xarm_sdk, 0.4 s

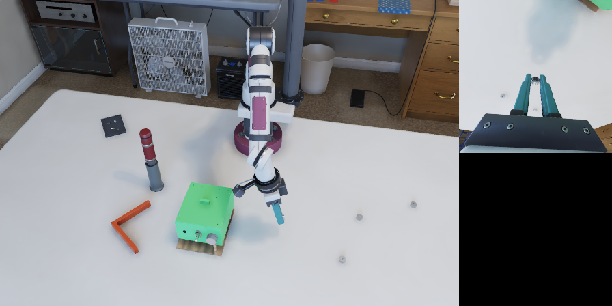R 379 135 832, -7 23 -97, -94 -33 -1, 17. Camera 1150 214 1787, -71 -20 -68, -24 97 -3
arm.set_servo_cartesian([379.4, 134.8, 831.8, -179.4, 13.9, -70.3])
arm.set_gripper_position(182)

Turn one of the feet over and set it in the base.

arm.set_servo_cartesian([370.4, 82.2, 872.4, -180.2, -3.6, -70.4])
arm.set_gripper_position(111)
